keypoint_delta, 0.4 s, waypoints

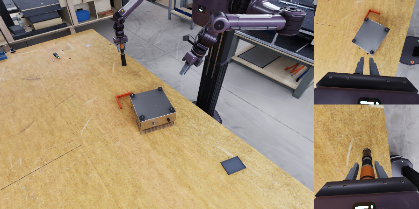R -304 838 1533, 0 100 0, 88 0 48, 48. L 136 575 824, -42 91 4, 64 26 72, 15. Base. Camera 1748, 0 70 71, 100 0 0

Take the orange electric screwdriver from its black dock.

R501503500532500518467500481 L499500500501500500501500500 B500500500
